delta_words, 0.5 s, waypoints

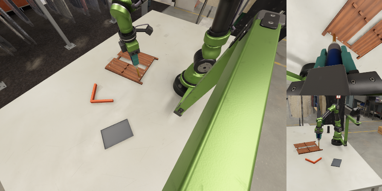R -46 352 405, 11 99 10, -40 -5 92, 34. Camera 528, 0 88 48, 100 0 0

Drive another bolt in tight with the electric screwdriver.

R right 9 up 3 away 10 tipnear 6 tipleft 6 close 33
